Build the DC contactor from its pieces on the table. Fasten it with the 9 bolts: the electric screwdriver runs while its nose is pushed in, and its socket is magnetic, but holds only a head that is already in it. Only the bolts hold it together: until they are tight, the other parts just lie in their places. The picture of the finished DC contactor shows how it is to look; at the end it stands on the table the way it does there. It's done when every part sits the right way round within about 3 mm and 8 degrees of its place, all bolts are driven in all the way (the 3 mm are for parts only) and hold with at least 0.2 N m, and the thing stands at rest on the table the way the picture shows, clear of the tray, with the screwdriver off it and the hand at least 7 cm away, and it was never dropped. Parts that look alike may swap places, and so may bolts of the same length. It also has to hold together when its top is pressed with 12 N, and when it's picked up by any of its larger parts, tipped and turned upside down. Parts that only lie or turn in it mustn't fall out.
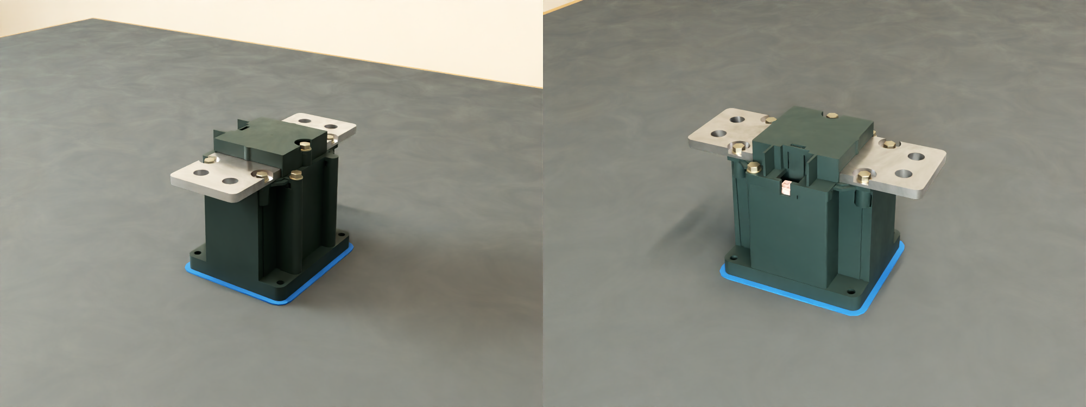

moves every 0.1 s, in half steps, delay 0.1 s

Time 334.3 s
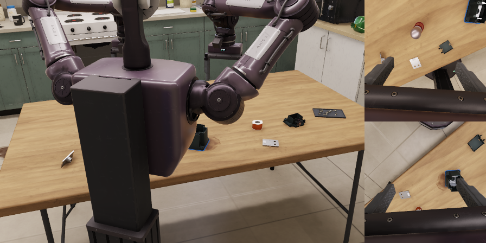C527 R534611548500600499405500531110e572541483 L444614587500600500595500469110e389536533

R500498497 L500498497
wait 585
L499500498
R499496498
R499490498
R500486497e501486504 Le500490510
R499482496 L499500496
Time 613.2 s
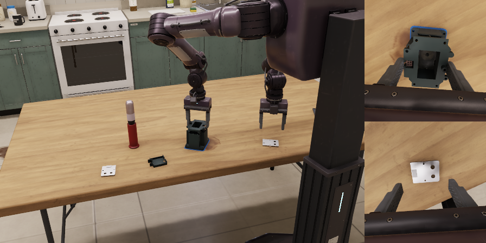C527 R591685594500600500599500483081e654595627 L510681597500600499405500531074e482564547

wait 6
L502498499502498499500
L500498497504498499500
hold
hold
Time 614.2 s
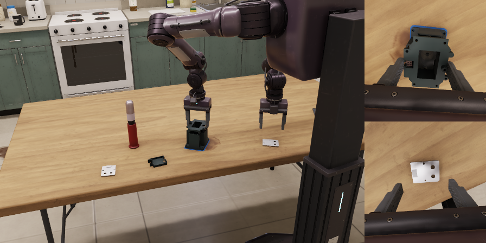C527 R591685594500600500599500483081e654595627 L510681597500600501405500530074e482564546

L500500497
hold
L500500497
hold
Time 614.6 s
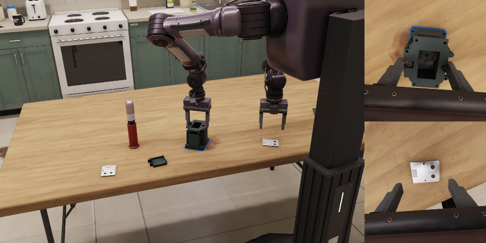C527 R591685594500600500599500483081e654595627 L510681596500600501405500530074e482564545

L502500499
L503504500
L504504502
L503502500
hold
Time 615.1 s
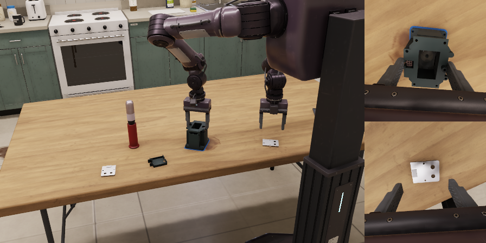C527 R591685594500600500599500483081e654595627 L510682597500600501405500530074e482565546

L502500496
hold
L500500497
L500500500
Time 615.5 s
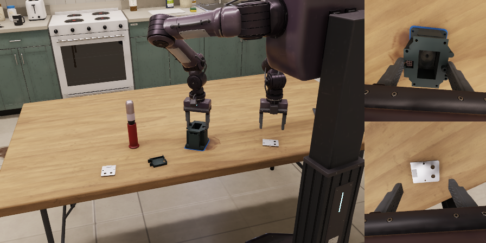C527 R591685594500600500599500483081e654595627 L510682596500600502404500530074e482565545

L500502500
L502502499
L502502499
L502502499
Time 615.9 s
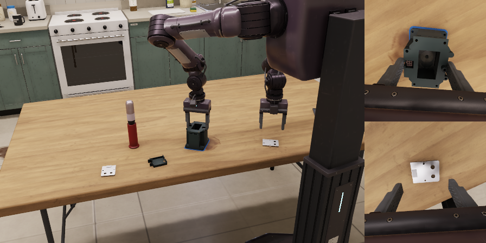C527 R591685594500600500599500483081e654595627 L510683597500600501405500530074e482565546

hold
L503498498
L505498497
hold
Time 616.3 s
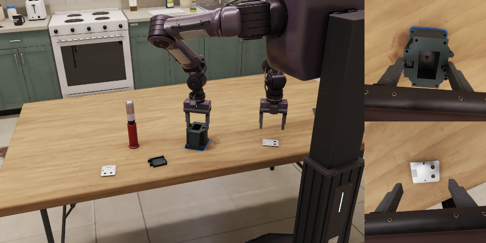C527 R591685594500600500599500483081e654595627 L510683597500600501405500530074e482565546

L503500498
L500502497
L500502497
L500502497
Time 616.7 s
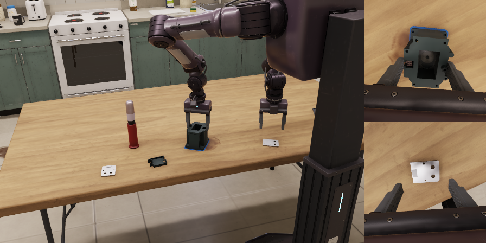C527 R591685594500600500599500483081e654595627 L510684596500600501405500530074e482566546

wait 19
L502496499
hold
hold
L503500498498500501500
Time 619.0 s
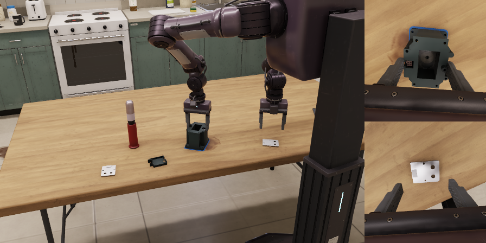C527 R591685594500600500599500483081e654595627 L510684597500600501405500530074e482566546

hold
L503500498
L503502498
hold
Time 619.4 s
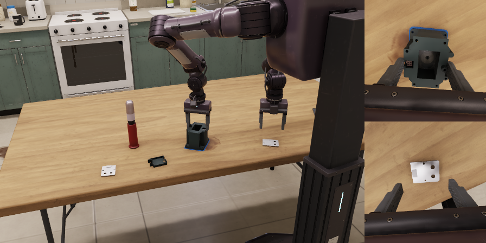C527 R591685594500600500599500483081e654595627 L510684596500600501405500530074e483566547

hold
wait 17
L500502497501500502514
L500502497501500502512
hold
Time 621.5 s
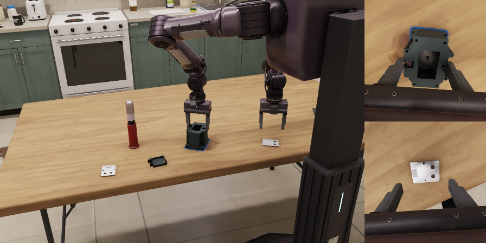C527 R591685594500600500599500483081e654595627 L510684596500600501405500530074e483566546

hold
L503498500500500500500
hold
hold
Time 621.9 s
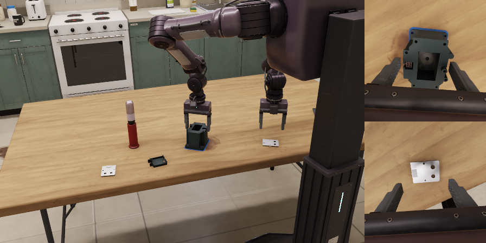C527 R591685594500600500599500483081e654595627 L510685596500600501405500530086e483566546

hold
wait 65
R503502500 L502494499
R503508500 L502488499
R503520500 L502480499
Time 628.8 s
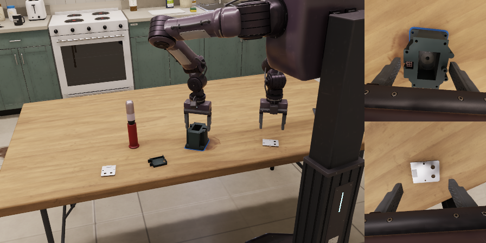C527 R591685595500600500599500483081e654595627 L510684596500600501405500530086e483566546

R503534500 L502470499
R503544500 L502466499
R503546498500502503500 L500472497
R502538496 L500484497
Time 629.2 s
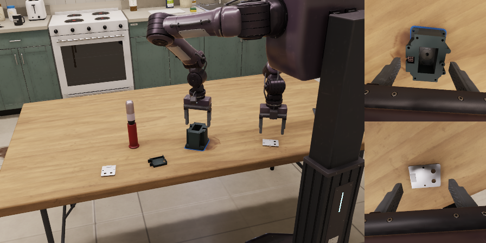C527 R591692595501600499599499483081e654597626 L510679596500600501405500530086e481563545

R504526495 L500492500
R503514498
hold
R502500499
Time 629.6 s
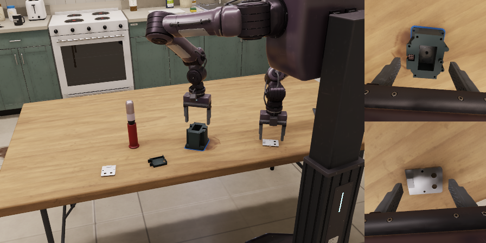C527 R591699594499600499598500482081e655600624 L510676596500600501405500530086e481562544

hold
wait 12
R502502499
R502506499
R500510497
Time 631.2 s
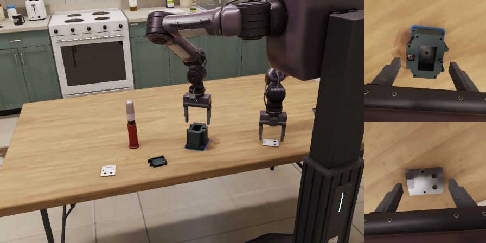C527 R591699594499600499598501482081e655600624 L510677596500600501405500530086e481562544

R500516497
R500516497
R502512499502500499500
R502508499
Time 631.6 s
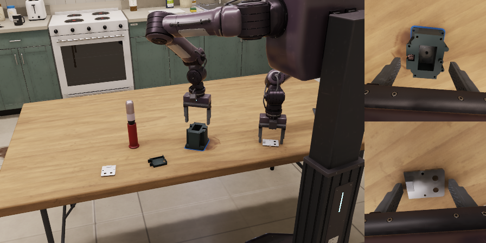C527 R591702594500600499598500482081e654601623 L510677596500600501405500530086e481562544

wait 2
R503498500500500500460
R503498500500500500460
R502500499501500502460
hold
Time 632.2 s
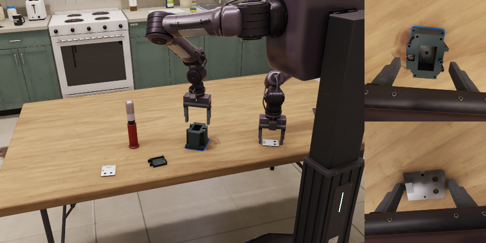C527 R591703594500600500598500482081e653601623 L510677596500600501405500530086e481562544

R502500499500500500460
R502498499500500500490
R502498499500500500490
R502498499498500501490
hold
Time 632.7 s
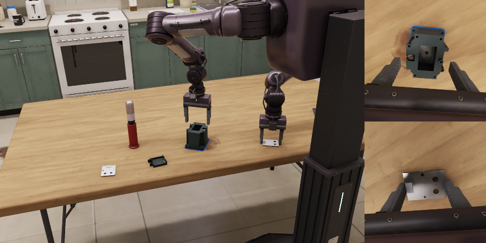C527 R591703594500600500598500482068e654601623 L510677596500600501405500530086e481562544

R502498499500500500500 L503498498
hold
hold
hold
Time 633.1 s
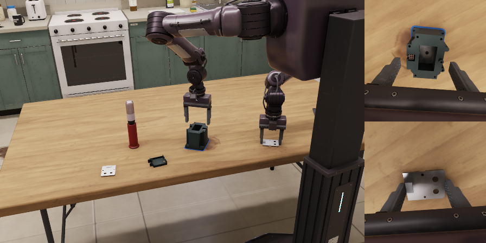C527 R591703594500600500598500482068e654601623 L510676596500600501405500530086e481562544

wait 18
L502498499500500500481
R503494500 L507496500502500496500
R503488500 L513494501504500492500
R500476500 L523492501507498485500
R500464500500500503500 L533488502512496475500
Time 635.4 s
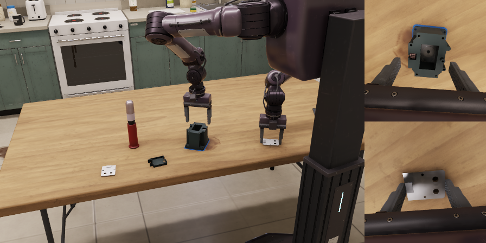C527 R591702594500600500598500482068e654601623 L511676596503600502405502530086e480562542

R495454503495502511500 L543484502516494464500
R488448504490506517500 L553480502519494457500
R480446507484508526500 L558474503521494453500
R474446511478512538500 L558468506522492451500
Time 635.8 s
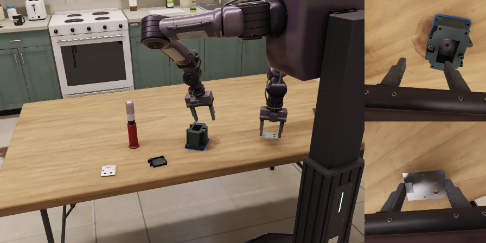C527 R589693595493600496598506480068e660597625 L520673597528595513407523528067e477563531

R470446513473514546500e594464498 L558468506521492449500
R466446514469514551500 L558470506521494449500
R461442515466516553500 L553468507519494447500
R461440515465514554500 L552468505519494447500
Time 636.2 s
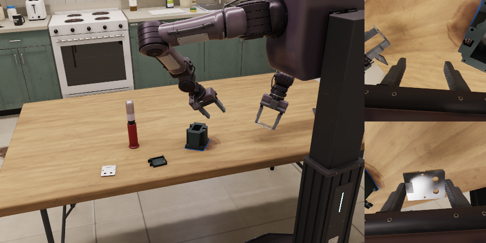C527 R582681598460590480589532467068e679590625 L533667598559575529420553529067e477566520

R462438519463512552500 L551468503519496447500e507528495
R464440522462512551500 L551468503519496447500
R464440522459512550500 L550466502518496449500
R468440520459510550500 L548468498516498450500
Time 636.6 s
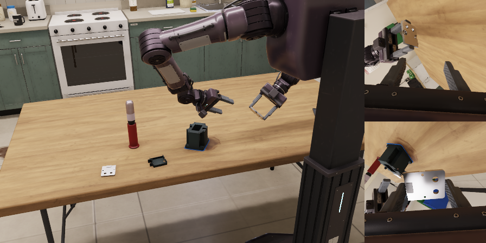C527 R574668602427559465567551447068e690589619 L544659600582541539445576535067e478572518

R469440515462506546500 L542470497513498456500
R468444510464504542500 L533476499512498465500
R466454504471504535500 L523482498509498474500
R464466498478502528500 L513488498506500484500
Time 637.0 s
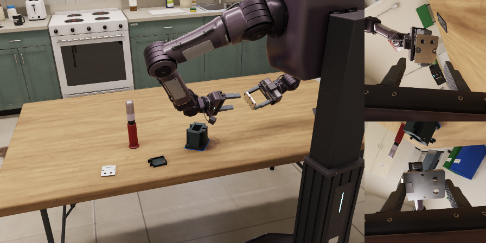C527 R566655606411518458545553428068e689595616 L553653600590508543472586543067e482583518

R464476491485500518500 L506494498
R469486487493500507500 L504498499
R478492489498502504500
R486496490
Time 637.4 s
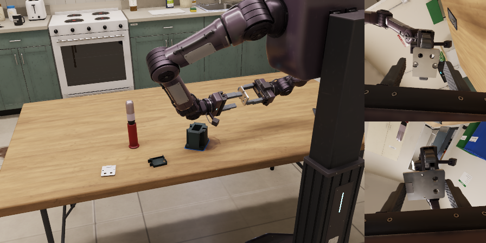C527 R558650605410500457537550422068e683601614 L554652600590500543478586545067e483586518

hold
R500498497
hold
hold
hold
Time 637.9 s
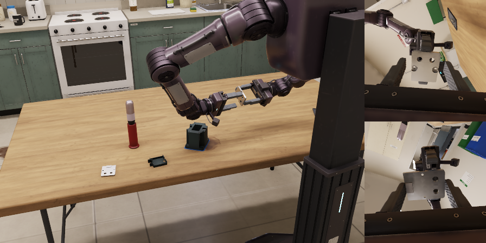C527 R556649604409500458536550421068e682602613 L554652600590500543478587545067e483586518

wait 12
L503498500
L507498503
L512498506
L517498510
L520498511498502501500
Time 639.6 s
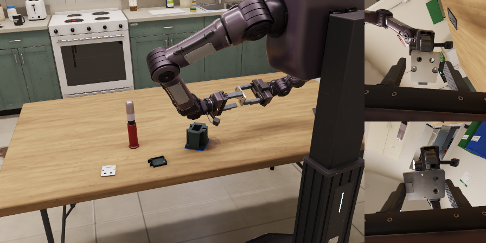C527 R556649604409500458536550421068e682602613 L555652600590500543478587545067e483586518

L517500507
L512500504500500500500
hold
hold
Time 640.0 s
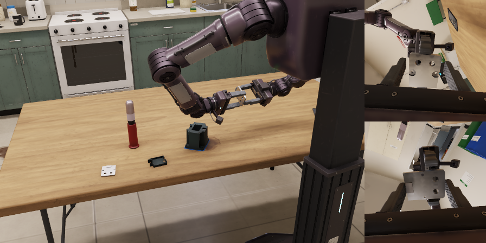C527 R556649604409500458536550421068e682602613 L559652603591501542478587545067e484587520

L502498499500500500460
L502498499500500500460
L502500499500500500460
hold
L503498498
L503498498500500500460
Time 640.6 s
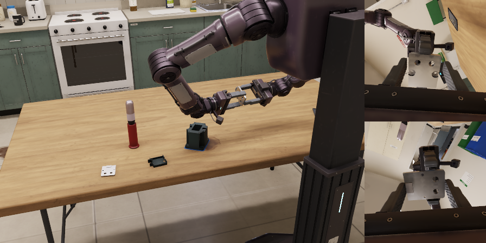C527 R556649604409500458536550421068e682602613 L559652603591501543478587545057e484587520

R500498497 L502500499500500500490
L502500499500500500490
L502498499500500500490
hold
hold
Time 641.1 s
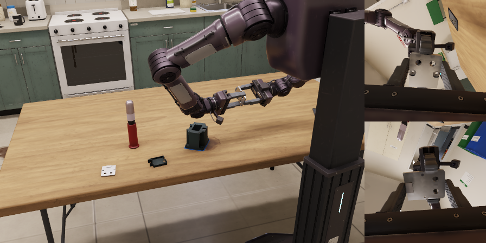C527 R556650604409500458536550421068e682602613 L559652603591501543478587545055e484587520

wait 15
R502498499500500500514
R502498499500500500513
hold
hold
hold
hold
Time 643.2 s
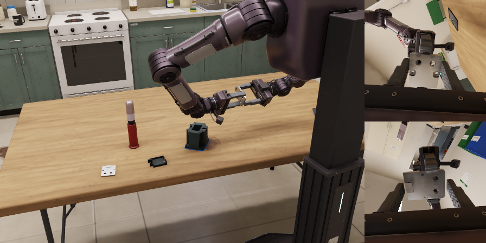C527 R556649604409500458536550421081e682602613 L559652603591501543479587545055e484587520

hold
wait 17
R507498500 L499498496
R515498504 L497498495
R527500511 L488500494500500503500
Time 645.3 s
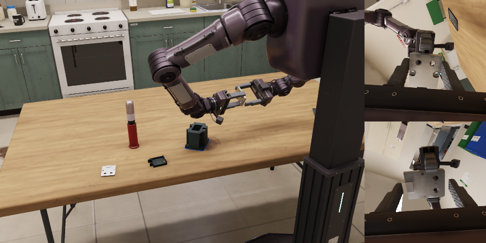C527 R557649605409500458536550421081e682602613 L558652602591501543479587545055e484587520

R536500516 L479504490499500508500
R540500519 L470508485495500518500
R540498519 L460512481492500527500
R530498511 L455520480487502538500
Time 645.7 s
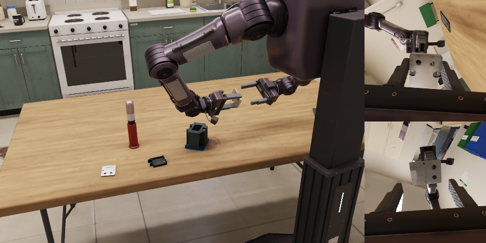C527 R565650608409500458536550421081e686599613 L553654600590511543470585542055e482583518

R518498505 L451524478486502546500
R508498501 L444526476483504553500
L441526475482504554500
L441526475482504554500
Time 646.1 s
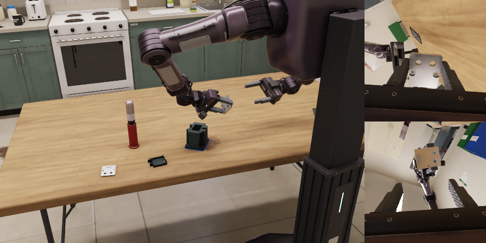C527 R568649610409500458536550421081e689597613 L540659596580547538441573534055e477571515

L441526475480506555500
L440524476480508555500e495470513
L438522477480506555500
L435520477477506555500
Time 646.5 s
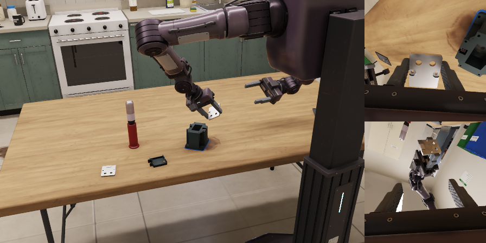C527 R568649610409500458536550421081e689597613 L526665590553580526416547528055e476563514

L436520474476508553500
L440522476479508551500
L445524477480506545500
L456526482483506539500e504500558
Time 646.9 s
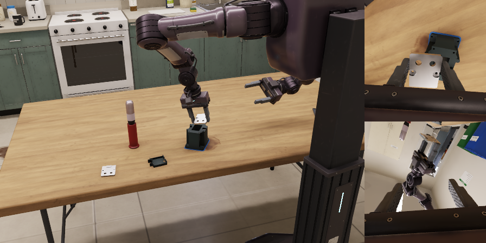C527 R568649610409500458536550421081e689597613 L512670585518598509405515528055e476560520

Re496496508 L466528490488504528500
L481526497493502517500
L493526497
L500518497500500503500
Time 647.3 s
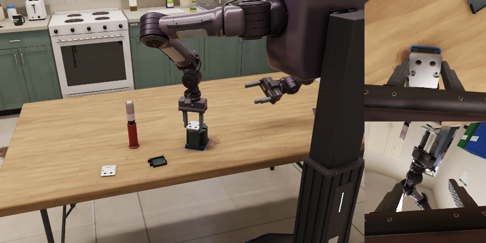C527 R568650610409500458536550421081e689597614 L505677583500600501405500530055e477561530

L500510497
hold
hold
hold
